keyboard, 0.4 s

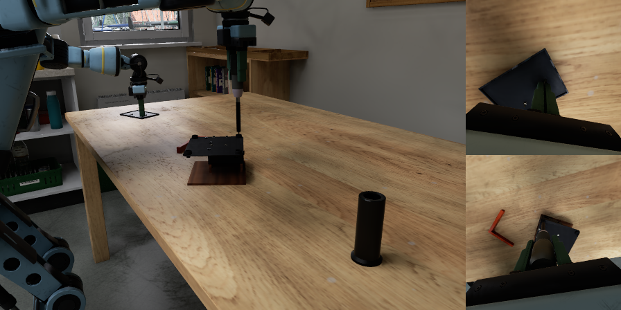R 8 118 999, 1 100 1, 49 0 -87, 35. L -390 341 1632, 0 100 0, 15 0 -99, 2. Base. Camera 356, -1 31 95, 100 2 0

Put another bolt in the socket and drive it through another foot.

R> f2 x35 L> x2
